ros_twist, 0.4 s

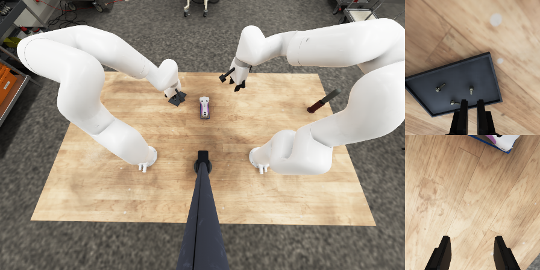R 439 -175 177, 0 1 -100, 91 42 0, 50. L 458 201 50, 15 15 -98, -67 74 1, 10. Camera -104 1 782, 36 0 -93, 1 -100 0

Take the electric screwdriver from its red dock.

right_twist: {linear: {x: -0.033, y: -0.226, z: 0.049}, angular: {x: 0.01, y: 0.00, z: -0.39}}
right_gripper: {position: 0.050}
left_twist: {linear: {x: -0.001, y: -0.001, z: 0.000}, angular: {x: 0.00, y: 0.00, z: 0.00}}
left_gripper: {position: 0.010}
